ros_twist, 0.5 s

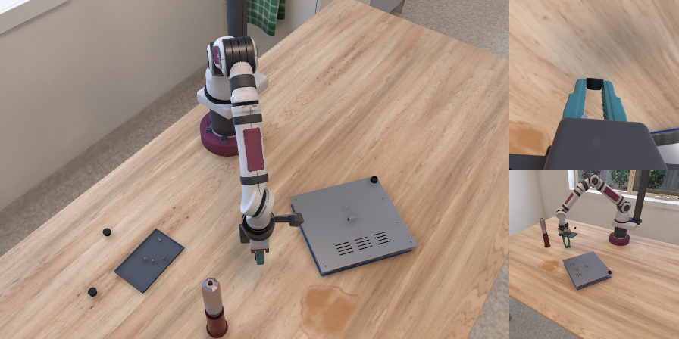R 340 -281 44, -1 8 -100, -66 75 7, 18. Camera 638 -694 986, -39 50 -77, 78 62 1

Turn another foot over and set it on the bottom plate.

twist: {linear: {x: 0.100, y: 0.073, z: 0.014}, angular: {x: 0.63, y: -0.72, z: 0.01}}
gripper: {position: 0.000}
